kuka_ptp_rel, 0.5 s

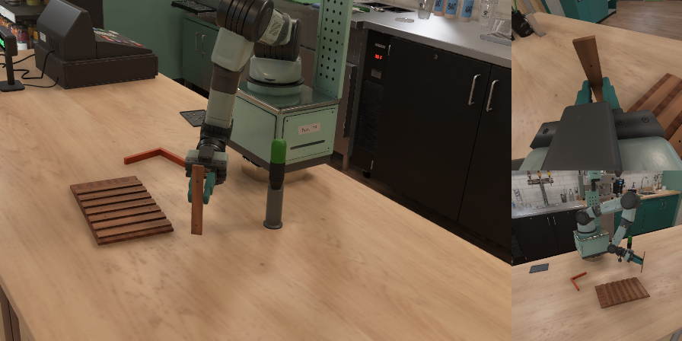R joints -42 65 -18 136 -19 -91 10, 392 229 114, 62 69 -37, 74 -67 0, 23. Camera 1018 1282 736, -54 -73 -41, -82 57 6

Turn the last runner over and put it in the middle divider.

PTP_REL {A1 0.30, A2 -11.73, A3 -1.56, A4 -0.16, A5 9.96, A6 18.25, A7 5.20}
GRIP(10.1)
